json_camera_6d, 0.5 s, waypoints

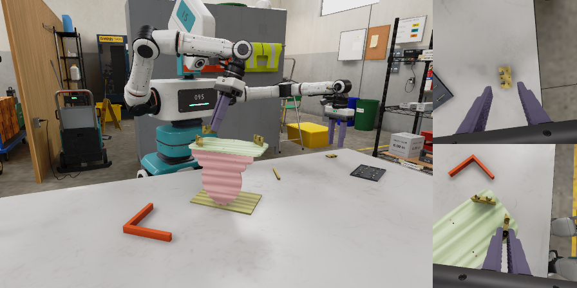R -9 -56 901, -35 93 12, -37 -25 89, 9. L 553 -4 1268, 0 96 27, -37 -25 89, 50. Base. Camera 409, 0 -96 -27
{"right": {"position": [-0.009, -0.056, 0.901], "rotation": [-0.860, -0.266, -0.436, -0.374, -0.252, 0.892], "gripper": 0.009}, "left": {"position": [0.553, -0.004, 1.268], "rotation": [-0.928, 0.104, -0.358, -0.372, -0.253, 0.893], "gripper": 0.050}, "base": [0.000, 0.000, 0.000]}

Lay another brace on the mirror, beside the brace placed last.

{"right": {"position": [-0.010, -0.037, 0.905], "rotation": [-0.860, -0.266, -0.436, -0.374, -0.253, 0.892], "gripper": 0.000}, "left": {"position": [0.553, -0.004, 1.268], "rotation": [-0.928, 0.104, -0.358, -0.372, -0.253, 0.893], "gripper": 0.050}, "base": [0.000, 0.000, 0.000]}
